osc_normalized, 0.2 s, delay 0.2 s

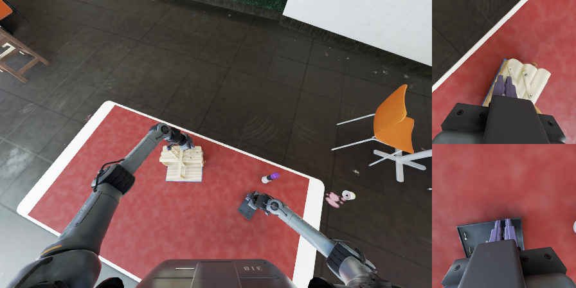R 229 -220 19, 13 18 -97, 80 -60 0, 10. L 543 156 171, 8 -31 -95, -97 -26 0, 6. Base. Head 0 69. Camera 216 0 1050, 36 0 -93, 0 -100 0

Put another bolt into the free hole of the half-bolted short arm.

[0.001, -0.003, -0.011, 0.000, 0.000, 0.000, 0.79, 0.000, 0.000, 0.000, 0.000, 0.000, 0.000, 1.00, 0.000, 0.000, 0.000, 0.000, 0.000]
